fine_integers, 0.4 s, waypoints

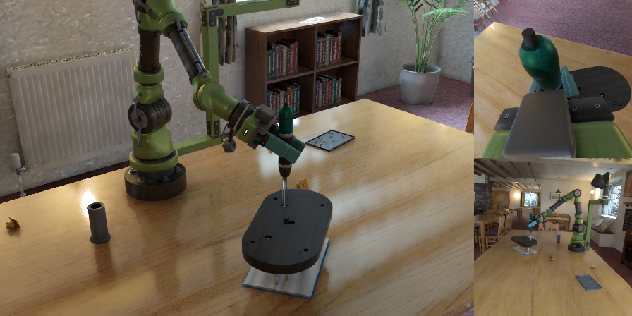R 453 111 236, 72 51 -47, 58 -82 0, 35. Camera 1268 -612 718, -74 52 -42, 58 81 -2
45300,11132,23568,-23436,-7448,-14034,3465

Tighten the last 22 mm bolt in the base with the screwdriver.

45300,11132,23368,-23510,-7349,-14080,15
